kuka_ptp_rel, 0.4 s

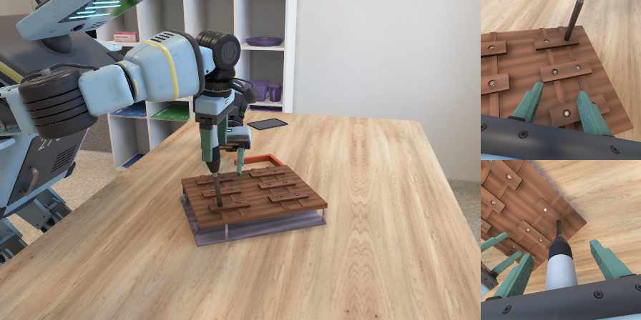R joints 134 21 -86 76 -77 100 -121, 570 -100 975, -7 5 -100, -3 -100 -4, 84. L joints 110 41 -84 101 -77 45 -34, 552 47 855, 13 -73 -67, -99 -13 -5, 52. Torso joints 325. Base. Camera 837 -895 1286, -24 90 -38, 97 25 -1

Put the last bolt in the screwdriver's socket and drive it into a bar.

R: PTP_REL {A1 -0.12, A2 0.04, A3 -0.05, A4 0.10, A5 -0.04, A6 -0.10, A7 0.03}
L: PTP_REL {A1 8.70, A2 -6.03, A3 -4.96, A4 0.16, A5 -6.53, A6 14.39, A7 -10.73}
SET_torso({t1 1.1})
